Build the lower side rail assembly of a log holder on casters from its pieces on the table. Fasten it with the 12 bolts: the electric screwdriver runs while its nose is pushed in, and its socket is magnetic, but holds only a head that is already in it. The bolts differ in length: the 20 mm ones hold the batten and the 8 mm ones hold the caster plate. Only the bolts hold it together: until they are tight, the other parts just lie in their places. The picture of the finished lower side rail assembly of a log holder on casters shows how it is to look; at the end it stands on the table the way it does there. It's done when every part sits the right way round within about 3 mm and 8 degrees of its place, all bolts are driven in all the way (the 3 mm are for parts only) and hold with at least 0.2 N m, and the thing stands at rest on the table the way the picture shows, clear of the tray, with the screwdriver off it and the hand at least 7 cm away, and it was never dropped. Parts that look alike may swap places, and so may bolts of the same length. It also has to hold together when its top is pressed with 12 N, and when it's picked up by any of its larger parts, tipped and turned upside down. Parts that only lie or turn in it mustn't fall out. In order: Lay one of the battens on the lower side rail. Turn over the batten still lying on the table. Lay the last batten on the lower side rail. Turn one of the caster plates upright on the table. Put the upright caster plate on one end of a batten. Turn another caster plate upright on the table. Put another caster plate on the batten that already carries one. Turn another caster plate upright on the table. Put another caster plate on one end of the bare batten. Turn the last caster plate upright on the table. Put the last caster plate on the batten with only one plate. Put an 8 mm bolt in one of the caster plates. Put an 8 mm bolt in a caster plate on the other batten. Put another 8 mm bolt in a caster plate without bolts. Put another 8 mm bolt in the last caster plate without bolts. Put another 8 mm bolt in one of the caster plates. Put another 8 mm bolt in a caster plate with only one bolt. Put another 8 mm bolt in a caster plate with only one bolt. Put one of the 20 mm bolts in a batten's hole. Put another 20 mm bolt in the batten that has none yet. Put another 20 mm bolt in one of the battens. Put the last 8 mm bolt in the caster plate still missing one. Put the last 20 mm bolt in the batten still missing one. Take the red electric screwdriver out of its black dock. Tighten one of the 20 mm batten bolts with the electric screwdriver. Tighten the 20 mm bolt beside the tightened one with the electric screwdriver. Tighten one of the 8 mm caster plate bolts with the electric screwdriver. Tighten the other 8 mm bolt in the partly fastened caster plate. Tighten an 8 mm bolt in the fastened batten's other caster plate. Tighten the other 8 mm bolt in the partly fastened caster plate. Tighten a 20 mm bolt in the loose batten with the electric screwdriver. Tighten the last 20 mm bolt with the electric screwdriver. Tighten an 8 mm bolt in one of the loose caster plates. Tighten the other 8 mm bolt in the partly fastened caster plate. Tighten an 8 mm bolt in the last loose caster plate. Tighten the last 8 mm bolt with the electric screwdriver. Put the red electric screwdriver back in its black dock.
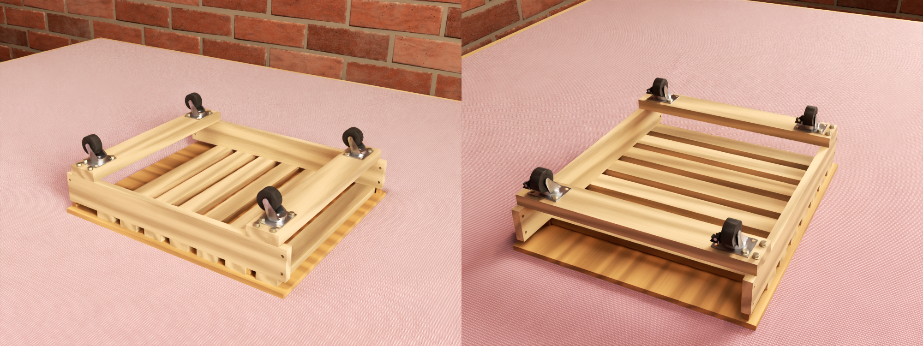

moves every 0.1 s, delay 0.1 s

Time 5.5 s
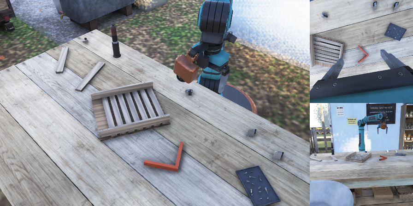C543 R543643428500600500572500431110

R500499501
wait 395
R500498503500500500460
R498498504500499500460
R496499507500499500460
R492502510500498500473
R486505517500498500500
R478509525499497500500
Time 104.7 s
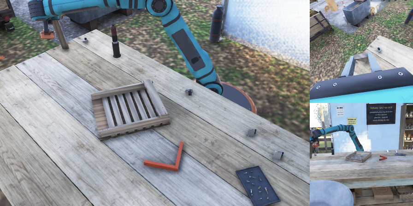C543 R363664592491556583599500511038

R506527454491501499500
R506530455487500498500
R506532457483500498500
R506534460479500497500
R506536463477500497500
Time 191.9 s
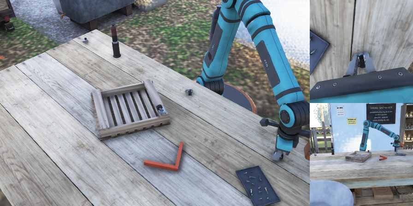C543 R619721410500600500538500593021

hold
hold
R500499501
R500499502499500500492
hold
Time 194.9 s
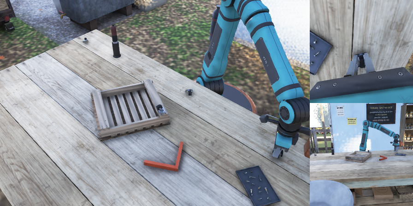C543 R616716412500600501545499589019

R462475527499522500500
R456476531500524500500
R452480534500525500500
R451484535500525501500
R450488537500525501500
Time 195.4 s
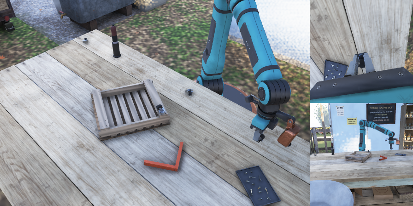C543 R597706425501600500574500567019

R450490536501525501500
R449492536501525501500
R448493536500525501500
R448493537500525501500
R448493537500525501500
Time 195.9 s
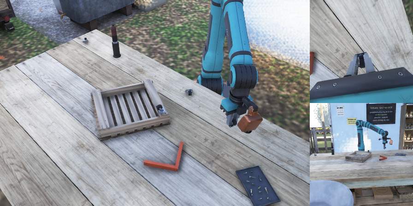C543 R573703442501600500595499532019

R448494536500525501500
R448494536500525501500
R449494536501525501500
R450495536501525501500
R449495536501525501500
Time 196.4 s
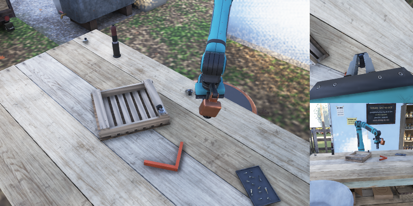C543 R550701458501600500600499492019

R449495536500524501500
R448494536500524501500
R449494536501525501500
R448494536501525501500
R448493536501525502500
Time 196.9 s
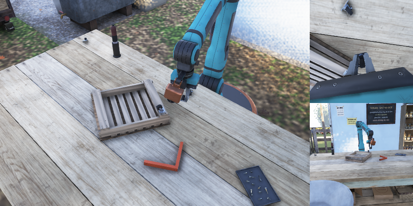C543 R527698475502600499589498454019

R448493536501525502500
R449492536501525501500
R449491536501525501500
R452490534501525501500
R459489529501525501500
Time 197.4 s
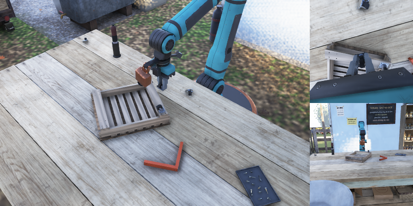C543 R504695491501600499564499423019

R467490523501524501500
R475492518501522501500
R481494514501519501500
R487497511501515500500
R491499507501510500500
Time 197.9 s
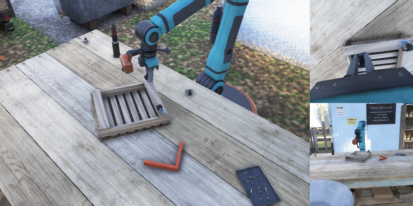C543 R493692499500600500535500406019

R495502504
R498503502
hold
R500500501
hold
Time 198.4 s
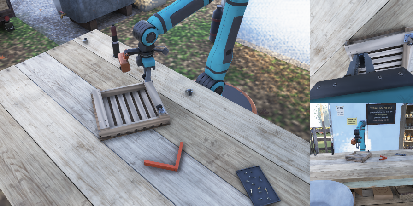C543 R491693500500600500531500405019

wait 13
R501500502
R502504510
R503509518
R504513522499500501500
R504514520
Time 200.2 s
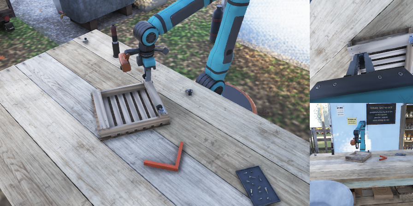C543 R492696505500600500531500405019

R503513513
R501511507
R501509502
R501507501
R501505501
